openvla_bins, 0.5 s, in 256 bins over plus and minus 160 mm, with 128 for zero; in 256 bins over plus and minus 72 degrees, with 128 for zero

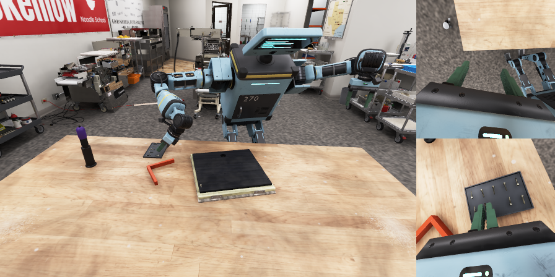R -250 52 1095, -63 64 44, 14 -46 88, 6. L 739 -172 1056, -1 88 47, -94 -16 29, 71. Base. Camera 594, 1 -88 -47

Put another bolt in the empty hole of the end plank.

172 107 92 127 136 113 0 128 128 128 128 128 128 165 128 128 128
